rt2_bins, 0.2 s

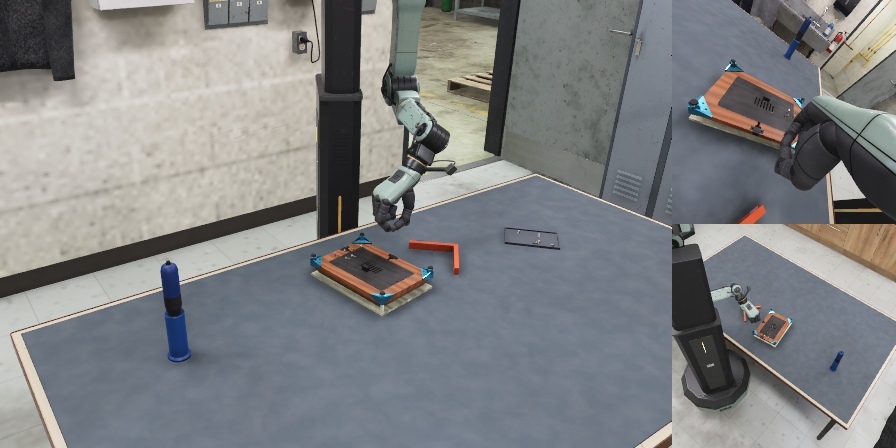R 3 -367 80, 0 -5 -100, -91 -42 2, 0, tips 22 48 128, 25 63 131, 8 52 84, -14 49 75. Base. Camera -257 -1847 836, 7 89 -44, 100 -7 1

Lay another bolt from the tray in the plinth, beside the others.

0 99 121 125 128 129 137 255 128 128 128 128 128 128 128 128 128 128 128 128 128 128 128
